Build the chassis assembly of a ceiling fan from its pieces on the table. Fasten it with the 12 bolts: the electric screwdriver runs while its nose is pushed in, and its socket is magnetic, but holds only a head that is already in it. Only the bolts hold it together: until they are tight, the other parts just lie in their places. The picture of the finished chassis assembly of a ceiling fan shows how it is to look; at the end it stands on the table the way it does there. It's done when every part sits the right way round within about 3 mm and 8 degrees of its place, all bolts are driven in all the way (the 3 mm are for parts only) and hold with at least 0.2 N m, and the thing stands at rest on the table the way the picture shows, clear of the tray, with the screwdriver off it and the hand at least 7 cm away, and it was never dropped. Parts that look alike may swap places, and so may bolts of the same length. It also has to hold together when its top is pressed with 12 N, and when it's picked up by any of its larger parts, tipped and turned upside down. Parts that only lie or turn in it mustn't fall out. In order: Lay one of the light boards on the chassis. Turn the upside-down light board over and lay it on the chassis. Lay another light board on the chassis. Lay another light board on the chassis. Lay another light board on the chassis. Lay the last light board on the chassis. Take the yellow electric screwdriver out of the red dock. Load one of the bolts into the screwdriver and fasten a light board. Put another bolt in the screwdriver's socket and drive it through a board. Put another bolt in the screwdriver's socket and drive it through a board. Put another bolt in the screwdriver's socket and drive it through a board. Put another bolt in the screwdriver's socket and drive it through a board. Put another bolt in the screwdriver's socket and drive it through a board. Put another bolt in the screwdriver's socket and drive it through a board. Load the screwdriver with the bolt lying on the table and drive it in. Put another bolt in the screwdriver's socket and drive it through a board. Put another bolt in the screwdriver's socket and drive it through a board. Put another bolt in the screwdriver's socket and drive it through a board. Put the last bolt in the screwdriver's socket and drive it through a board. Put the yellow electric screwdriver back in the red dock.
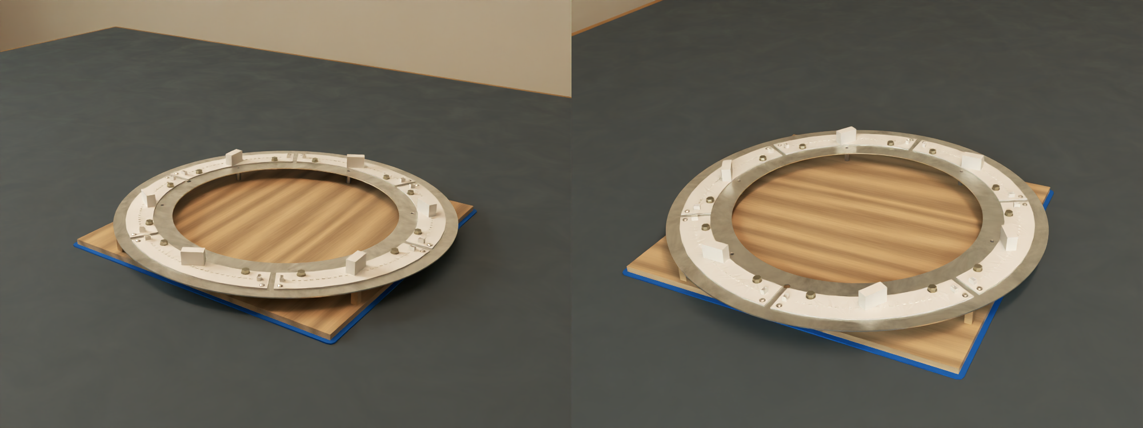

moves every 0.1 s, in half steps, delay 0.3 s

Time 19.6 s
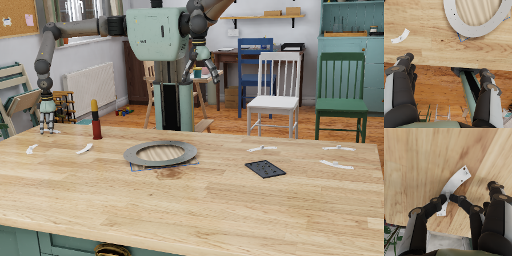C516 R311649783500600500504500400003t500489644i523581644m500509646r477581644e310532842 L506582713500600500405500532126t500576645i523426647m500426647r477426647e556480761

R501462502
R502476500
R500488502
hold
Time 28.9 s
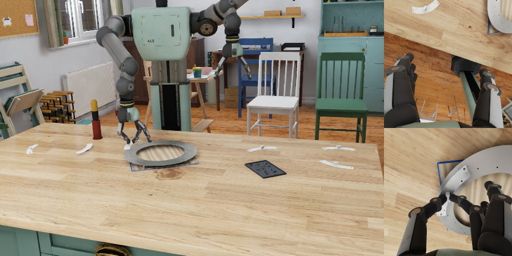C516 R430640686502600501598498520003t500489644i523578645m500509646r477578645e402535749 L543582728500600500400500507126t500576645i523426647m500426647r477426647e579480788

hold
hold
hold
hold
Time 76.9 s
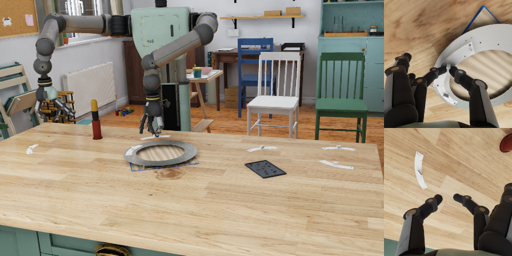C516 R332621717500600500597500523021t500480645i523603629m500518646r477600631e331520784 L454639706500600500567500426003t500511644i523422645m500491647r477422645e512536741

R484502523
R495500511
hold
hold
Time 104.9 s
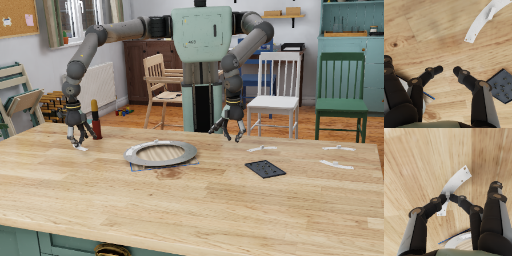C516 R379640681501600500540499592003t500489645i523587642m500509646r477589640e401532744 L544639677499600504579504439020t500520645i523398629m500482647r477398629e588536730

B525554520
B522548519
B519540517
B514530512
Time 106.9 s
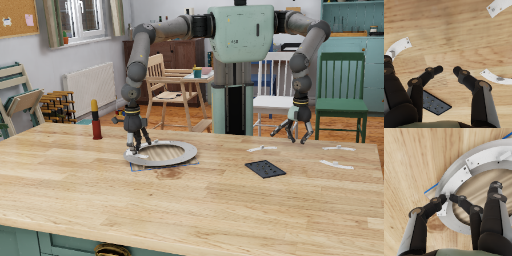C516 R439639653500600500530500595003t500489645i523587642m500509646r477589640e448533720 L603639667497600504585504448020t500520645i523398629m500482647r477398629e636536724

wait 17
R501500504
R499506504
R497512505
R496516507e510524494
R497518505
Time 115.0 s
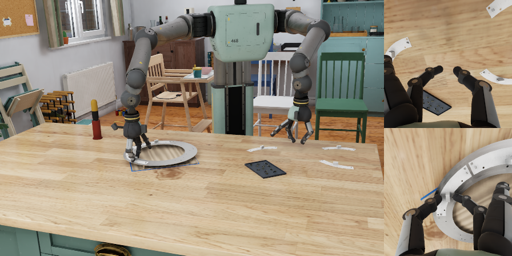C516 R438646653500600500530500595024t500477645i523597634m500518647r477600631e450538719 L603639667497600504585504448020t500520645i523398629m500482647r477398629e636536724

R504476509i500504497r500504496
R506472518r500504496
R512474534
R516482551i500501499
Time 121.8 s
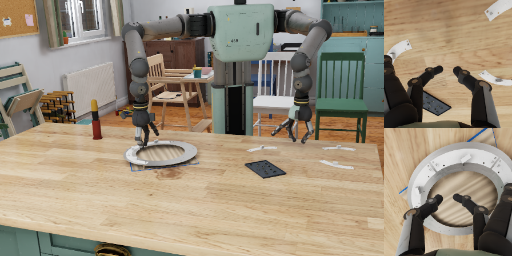C516 R447639670500600501527499596020t500480644i523602629m500518647r477603629e434531734 L606639669498600504585504448020t500520645i523398629m500482647r477398629e642535726

R607496519500474500500t500501500m500501500 L572478566500502500500e586478542
R607496519500474500500m500501500e532498465 L572478566498502500500
R605496518500474500500 L570476565
R605498518500474500500m500499500 L572478566500502500500
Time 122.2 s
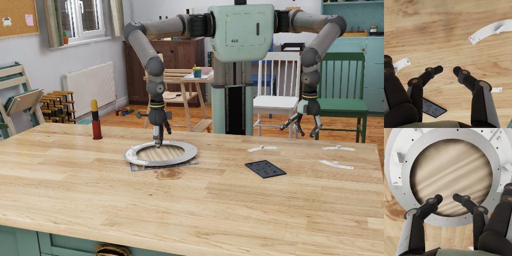C516 R470640674500600500507500600019t500480645i523602629m500517647r477603629e438531730 L621635682498600503584503446020t500520645i523398629m500482647r477398629e662530734

R604502520500474500500m500499500 L574482568
R607500517500476498500 L572478566500502500500
R607498517500474498500 L572480566499502498500
R607496517500474500500 L570480565499502498500
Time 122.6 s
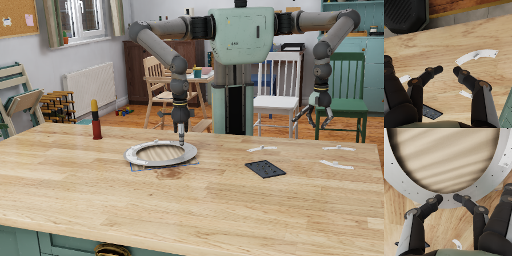C516 R490639677499600500490500600019t500480645i523602629m500518647r477603629e446530721 L635631694498600502584502445020t500520645i523398629m500482647r477398629e679526747

R607496517500474500500 L572478568500502500500e552486573
R607498517500474500500t500501500 L570480565500502500500
R603500516499474498500 L560484556
R603502518500474498500 L552486548500502498500
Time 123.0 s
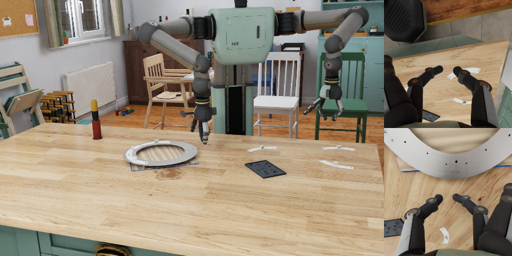C516 R516639681499600501469499595019t500480645i523602629m500517647r477603629e461530711 L652626710499600501583501444020t500520645i523398629m500482647r477398629e693523764

R603496518500476500500 L533486531
R603498518500476500500 L517492521
R603498518500474500500 L507496512
R599498517498474500500 L503496505500500500500
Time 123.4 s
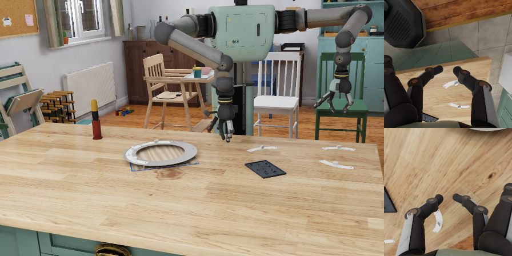C516 R536639684500600501453499588018t500481645i523602629m500517647r477603629e478532704 L663623720500600500582500443020t500520645i523398629m500482647r477398629e700523777

R591498517499476498500
R577500515500482498500 L498498501
R555498512500486500500 L496498501
R533498508500492500500
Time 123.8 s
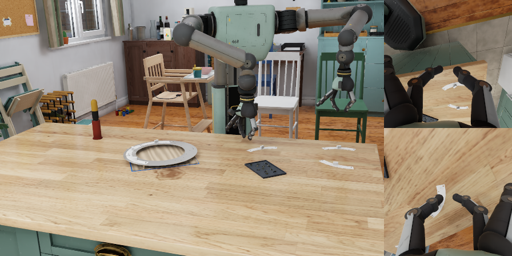C516 R561639688500600500435499576018t500481645i523602629m500517647r477603629e497533701 L665622722499600500582501443020t500520645i523398629m500482647r477398629e700523780

R514498503499496498500
hold
R496498501500500500500
R498498501
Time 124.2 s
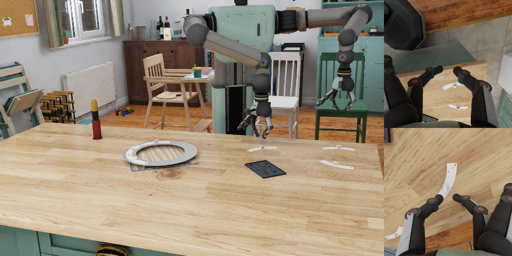C516 R570639689500600500430500571018t500481645i523602629m500517647r477603629e506534700 L665622721500600500582501443020t500520645i523398629m500482647r477398629e700523779

hold
hold
hold
hold
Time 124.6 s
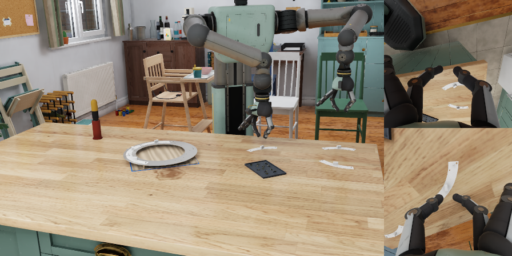C516 R570639689500600500430499571018t500481645i523602629m500517647r477603629e506534700 L665622721500600500582501443020t500520645i523398629m500482647r477398629e700523779

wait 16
R498504500
R498512500
R499524498500502500500
R499532496
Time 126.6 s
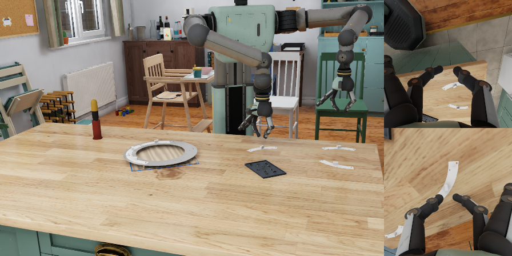C516 R570639689500600500430499571018t500481645i523602629m500517647r477603629e506534700 L665622721500600500582501443020t500520645i523398629m500482647r477398629e700523779

R500532498498502500500
R500528498
R498522500
R498516501
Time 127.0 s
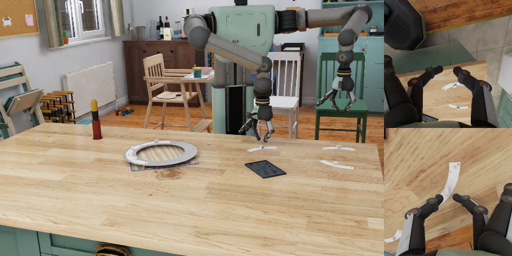C516 R570645688499600501431499572018t500481645i523602629m500517647r477603629e508538701 L665622721500600500582501443020t500520645i523398629m500482647r477398629e700523779

R498510501
R498508501
hold
hold
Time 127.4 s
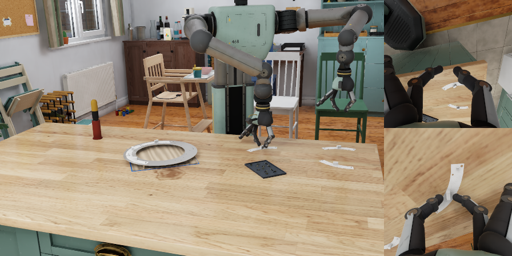C516 R570650688500600500431500572018t500481645i523602629m500517647r477603629e508540701 L665622721500600500582501443020t500520645i523398629m500482647r477398629e700523779

Rt500502500m500499500
Rt500505500m500495500
Rt500506500
Rt500506500m500495500
Rt500506500m500495500
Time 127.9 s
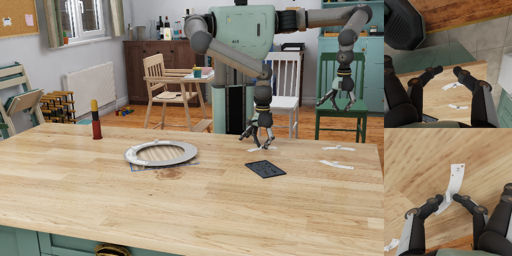C516 R570651688500600500431500572015t500483645i523602629m500516647r477603629e508541701 L665622721500600500582501443020t500520645i523398629m500482647r477398629e700523779

Rt500506500m500495500
Rt500501500m500499500
Rt500503498i500499501m500494497r500498502
Rt500506497i500495504m500489495r500494505
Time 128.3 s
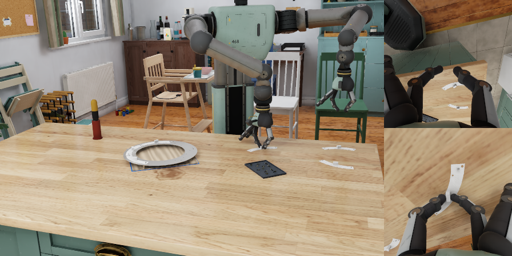C516 R570651688500600500431500572005t500489646i523602629m500511647r477603629e508541701 L665622721500600500582501443020t500520645i523398629m500482647r477398629e700523779

Rt500509496i500494505m500486494
Ri500494505m500488494r500494505
Rt500509496i500494505m500487494r500494505
Ri500494505r500494505
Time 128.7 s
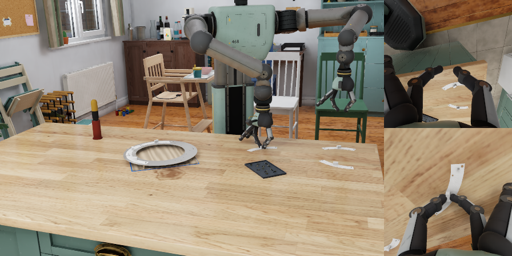C516 R570651688500600500431500572003t500489645i523599632m500510646r477599632e508541701 L665622721500600500582501443020t500520645i523398629m500482647r477398629e700523779

Ri500493505r500493505
Ri500494504r500493504
Ri500497502r500496503
Ri500496502r500495503
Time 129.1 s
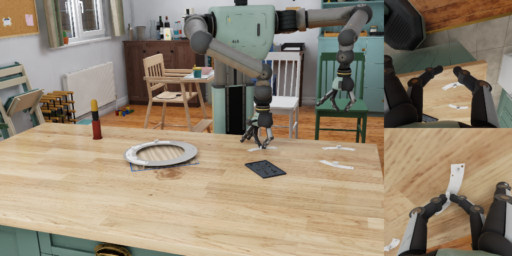C516 R570651688500600500431500572003t500489645i523591639m500510646r477591639e508541701 L665622721500600500582501443020t500520645i523398629m500482647r477398629e700523779

R498496501r500495503
R498492501i500497502r500498501
R498482501i500496502r500498501
R500472502r500498501
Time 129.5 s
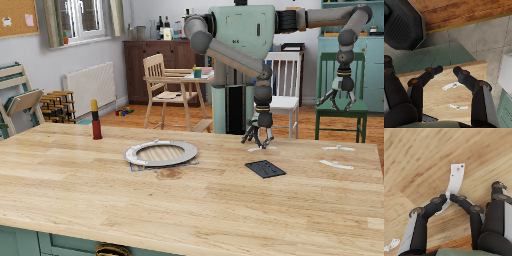C516 R570650688500600500431500572003t500489645i523586641m500510646r477585642e508541701 L665622721500600500582501443020t500520645i523398629m500482647r477398629e700523779

R500462502i500498501
R498456501i500498501r500498501
R498462501i500497501r500498501
R500474502i500498501
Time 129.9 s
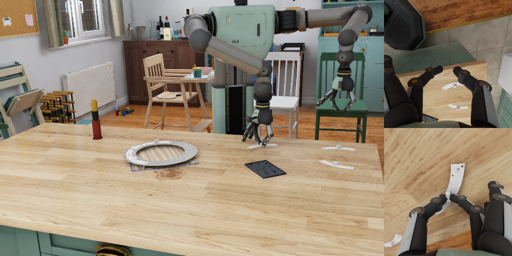C516 R570644688500600500431500573003t500489645i523583643m500510646r477583643e507538701 L665622721500600500582501443020t500520645i523398629m500482647r477398629e700523779

R498486501i500498501
Ri500497501r500499500
R498498501i500498501
Ri500498500r500499500
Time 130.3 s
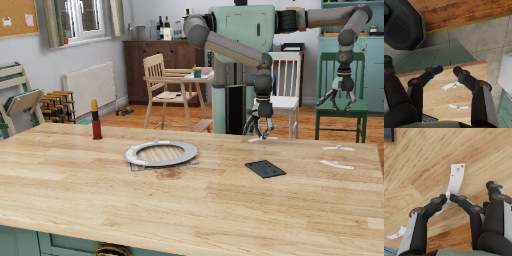C516 R570639688500600500431500572003t500489645i523580644m500510646r477582644e506534700 L665622721500600500582501443020t500520645i523398629m500482647r477398629e700523779

Ri500499500r500497501
hold
hold
hold
Rm500488495
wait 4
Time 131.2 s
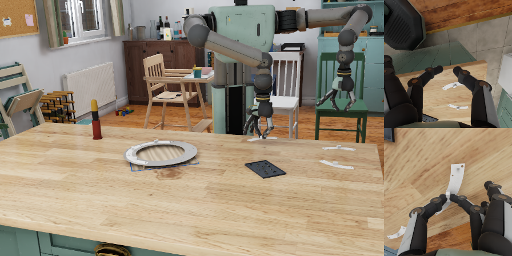C516 R570639688500600500431500572003t500489645i523577645m500510646r477578645e506534700 L665622721500600500582501443020t500520645i523398629m500482647r477398629e700523779

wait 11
R492498500500504500500
R483498496500514500500
R468498488500528498500
R449498481500544498500
R429500472500560500500
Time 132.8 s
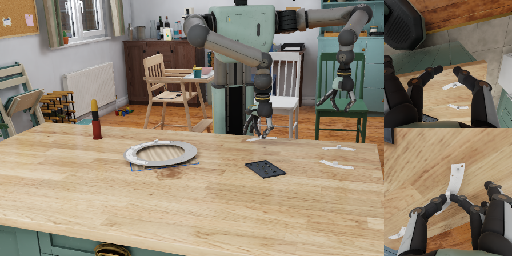C516 R568639687500600500437500577003t500489645i523577645m500510646r477578645e505534700 L665622721499600500582501443020t500520645i523398629m500482647r477398629e700523779

R414500466500574500500
R406498462500580500500e427504511
R403496459500584500500
R405496460500584500500
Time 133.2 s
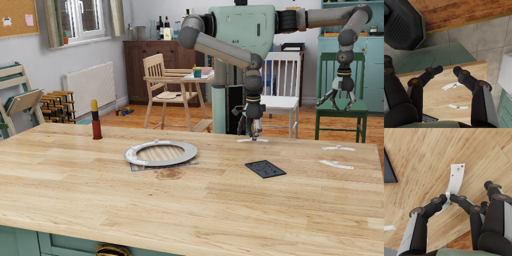C516 R555639681500600500472500596003t500489645i523577645m500510646r477578645e492536701 L665622721500600500582501443020t500520645i523398629m500482647r477398629e700523779

R403498459500584500500
R405500461500582500500
R403502461500584500500
R403500461500584500500
